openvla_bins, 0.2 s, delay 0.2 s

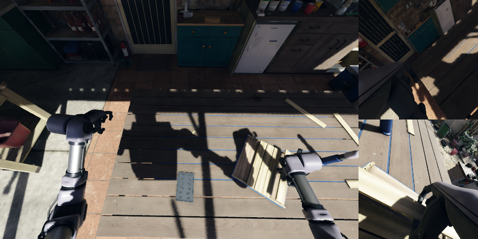R 584 320 730, -29 39 87, 72 69 -6, 20, tips 16 22 108, 23 70 109, 5 45 63, -12 43 56, -28 40 51. L -386 28 685, 0 50 86, -17 85 -50, 30, tips 16 -16 108, 24 -78 109, 5 -43 74, -11 -40 66, -27 -38 59. Base. Head 0 60. Camera 1595, 0 -50 -87

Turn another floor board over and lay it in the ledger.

129 133 135 130 133 127 14 128 128 128 128 128 128 128 128 128 128 128 128 128 128 128 128 128 128 128 128 128 81 128 128 128 128 128 128 128 128 128 128 128 128 128 128 128 128 128 128 128 128
